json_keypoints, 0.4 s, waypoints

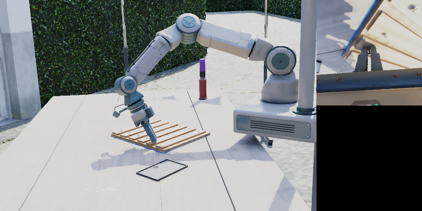R 430 362 34, -39 -16 -90, 39 -92 0, 6. Base. Camera -453 1706 574, 52 -82 -25, -85 -53 -4
{"arm": {"points": [477.4, 381.7, 142.3, 425.1, 374.1, 33.8, 435.3, 350.2, 33.6]}, "base": [0.0, 0.0, 0.000]}

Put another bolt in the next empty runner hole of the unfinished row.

{"arm": {"points": [476.9, 382.3, 142.5, 423.3, 380.0, 33.6, 437.8, 346.0, 33.5]}}
